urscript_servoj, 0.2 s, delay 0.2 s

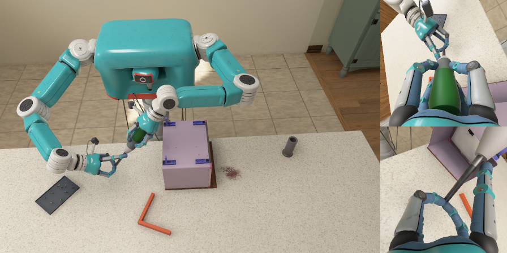R joints 62 46 -52 77 124 -75 25, 496 -121 117, -24 77 -59, 97 19 -15, 0, tips 0 -5 111, 84 0 119, 0 6 111, -75 0 122. L joints 88 42 -63 104 -93 60 -77, 468 -28 239, 21 -60 -77, -94 -34 1, 29, tips 0 23 122, 21 0 123, 0 -19 122, -22 0 122. Torso joints 368. Base. Camera 1139 148 1088, -65 2 -76, 5 100 -1
servoj([1.0740, 0.8103, -0.9153, 1.3503, 2.1568, -1.3029, 0.4319]) # right
rq_move(255) # right
set_thumb([0.000, -0.005, 0.111]) # right
set_index([0.084, 0.000, 0.119]) # right
set_middle([0.000, 0.006, 0.111]) # right
set_ring([-0.075, 0.000, 0.122]) # right
servoj([1.5381, 0.7260, -1.1007, 1.8230, -1.6237, 1.0402, -1.3420]) # left
rq_move(196) # left
set_thumb([0.000, 0.023, 0.122]) # left
set_index([0.021, 0.000, 0.123]) # left
set_middle([0.000, -0.019, 0.122]) # left
set_ring([-0.022, 0.000, 0.122]) # left
set_torso([0.368])
set_base([0.000, 0.000, 0.0000])

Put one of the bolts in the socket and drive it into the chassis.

servoj([0.9837, 0.8989, -0.8803, 1.5616, 2.0624, -1.0520, 0.5217]) # right
rq_move(254) # right
set_thumb([0.000, 0.001, 0.106]) # right
set_index([0.085, 0.000, 0.118]) # right
set_middle([0.000, -0.005, 0.103]) # right
servoj([1.5374, 0.7265, -1.1015, 1.8249, -1.6256, 1.0393, -1.3404]) # left
rq_move(225) # left
set_thumb([0.000, -0.004, 0.105]) # left
set_index([-0.019, -0.001, 0.093]) # left
set_middle([0.000, 0.018, 0.093]) # left
set_ring([0.017, -0.001, 0.094]) # left
set_base([0.000, 0.000, -0.0001])
